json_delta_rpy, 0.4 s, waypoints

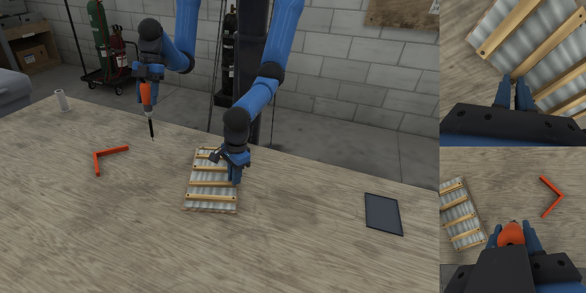R 558 -131 237, 36 4 -93, 18 -98 2, 39. L 595 213 45, -1 0 -100, -55 -84 0, 14. Base. Camera 1246 461 665, -74 -34 -58, -42 91 1

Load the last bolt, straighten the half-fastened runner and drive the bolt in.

{"right": {"position": {"x": -0.8, "y": 0.0, "z": 1.3}, "rotation": {"roll": 0.0, "pitch": -0.1, "yaw": 0.0}, "grip": 0.01}, "left": {"position": {"x": 17.8, "y": -41.9, "z": 25.1}, "rotation": {"roll": 0.0, "pitch": 0.0, "yaw": -14.9}, "grip": 0.45}, "base": {"forward": 0.0, "left": -0.1, "turn_left": 0.0}}
